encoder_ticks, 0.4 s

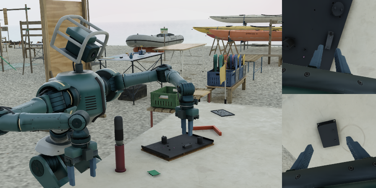R joints 106 91 -104 112 -89 92 -144, 348 -449 844, -1 0 -100, 27 96 0, 82. L joints 102 29 -105 83 -79 83 118, 526 146 853, 1 1 -100, 91 -40 0, 29. Torso joints 268. Base. Camera 1066 -1399 1379, -44 87 -20, 90 45 -3
3250,3085,869,3325,1030,3098,413,82,3207,2383,854,2991,1151,2988,3385,29,268,0,0,2048

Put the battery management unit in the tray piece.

3240,3079,862,3316,1025,3081,410,82,3207,2383,854,2991,1151,2988,3385,29,268,0,0,2048
